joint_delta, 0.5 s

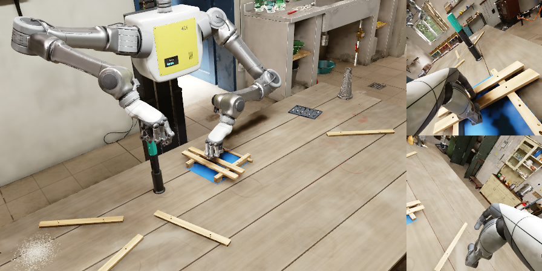R joints 98 98 -111 124 80 -32 27, 577 -402 304, 0 0 -100, 91 42 0, 22, tips 15 24 122, 17 78 123, 7 47 81, -11 43 71. L joints 37 26 -68 116 39 -59 9, 451 -88 46, 1 -6 -100, -22 97 -6, 7, tips 17 -34 122, 18 -67 124, 7 -47 80, -11 -43 71. Torso joints 753. Base. Camera 1450 -845 876, -71 50 -50, 61 79 -7

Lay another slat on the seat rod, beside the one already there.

R500500500500500500500499t500500500i500500500m500500500r500500500 L513490491489505475506494t502490500i502511500m500499500r500500500 B500500500
